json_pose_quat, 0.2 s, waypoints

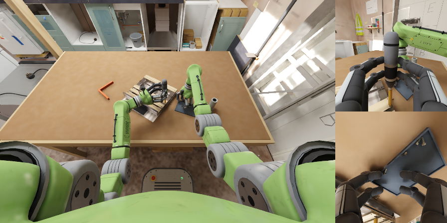R 584 -108 771, -17 16 -97, -90 -43 9, 34, tips 18 -25 131, 18 25 131, -18 25 130, -18 -25 130. L 574 21 931, 50 -87 1, -87 -50 0, 23, tips 18 19 146, 18 -20 146, -18 -20 146, -18 19 145. Base. Head 0 58. Camera 103 0 1445, 53 0 -85, 0 -100 0
{"right": {"position": [0.584, -0.108, 0.771], "rotation": [0.022, -0.839, 0.531, 0.117], "gripper": 0.034, "thumb": [0.018, -0.025, 0.131], "index": [0.018, 0.025, 0.131], "middle": [-0.018, 0.025, 0.130], "ring": [-0.018, -0.025, 0.130]}, "left": {"position": [0.574, 0.021, 0.931], "rotation": [0.354, 0.610, -0.354, 0.615], "gripper": 0.023, "thumb": [0.018, 0.019, 0.146], "index": [0.018, -0.020, 0.146], "middle": [-0.018, -0.020, 0.146], "ring": [-0.018, 0.019, 0.145]}, "base": [0.000, 0.000, 0.000], "head": [0.000, 1.011]}

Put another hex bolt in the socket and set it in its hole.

{"right": {"position": [0.583, -0.107, 0.770], "rotation": [0.022, -0.839, 0.531, 0.118], "gripper": 0.035, "thumb": [0.018, -0.026, 0.132]}, "left": {"position": [0.574, 0.021, 0.930], "gripper": 0.008, "thumb": [0.018, -0.011, 0.130], "index": [0.017, 0.025, 0.117], "middle": [-0.019, 0.023, 0.120], "ring": [-0.019, -0.023, 0.119]}}
